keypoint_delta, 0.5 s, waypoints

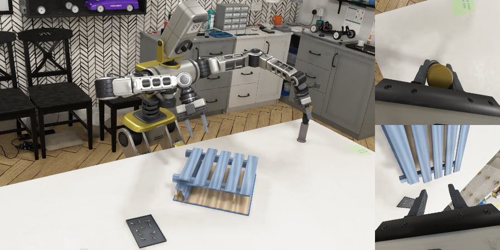R 96 691 1409, 36 84 -41, 91 -40 -3, 49. L 672 798 1913, 42 91 0, 1 0 -100, 36. Base. Camera 944, 3 42 90, 100 -7 0

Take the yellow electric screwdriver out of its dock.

R470523459493518533498485464 L500476501501499510501499490 B500500500
